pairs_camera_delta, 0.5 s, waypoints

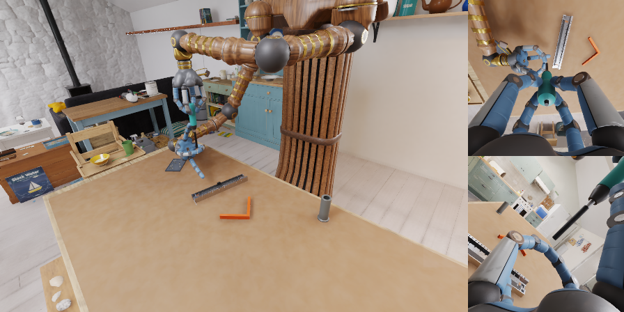R -183 -20 1149, 61 16 -78, -77 33 -54, 0, tips 0 -7 163, 140 0 162, 0 8 163, -140 0 162. L -196 -213 1051, 6 88 47, 99 -1 -11, 29, tips 0 25 178, 24 0 178, -1 -24 178, -26 1 178. Base. Camera 737, -7 -87 -49

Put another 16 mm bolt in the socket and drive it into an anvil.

R: position x=-10 y=+7 z=+5 rotation rx=+0.1 ry=+0.0 rz=+0.0 thumb thumb_x=+0 thumb_y=+1 thumb_z=+0 index index_x=+0 index_y=+0 index_z=+0 middle middle_x=+0 middle_y=-1 middle_z=-1 | L: position x=+0 y=-1 z=+0 grip=-15 thumb thumb_x=-4 thumb_y=-32 thumb_z=-21 index index_x=-35 index_y=+2 index_z=-23 middle middle_x=+1 middle_y=+43 middle_z=-32 ring ring_x=+42 ring_y=+2 ring_z=-30 | base forward=+0 left=+0 turn_left=+0.0
